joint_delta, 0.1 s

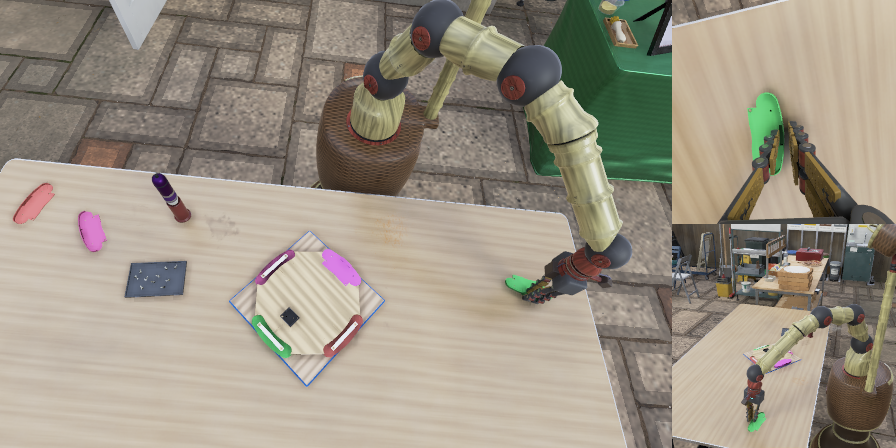R joints -45 28 44 54 -5 52 150, 546 483 26, 8 -2 -100, 97 -21 8, 15. Torso joints 112. Base. Camera 854 -136 959, -45 4 -89, -7 99 8

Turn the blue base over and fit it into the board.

R500501501500499498500485
